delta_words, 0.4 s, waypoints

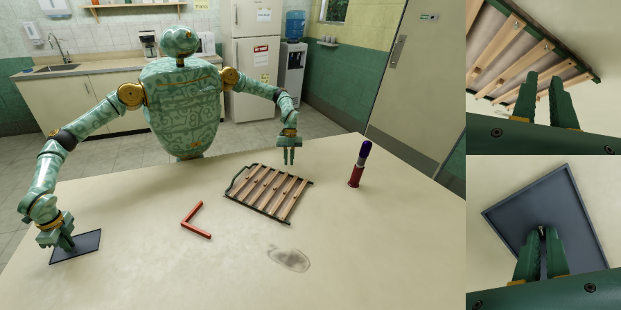R -594 677 471, 0 100 0, -9 0 100, 8. L 239 611 843, -3 87 -50, 100 0 -7, 15. Base. Camera 692, -2 55 83, 100 3 0

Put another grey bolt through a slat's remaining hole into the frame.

R right 0 close 3 L right 0 tipaway 0 B500500500
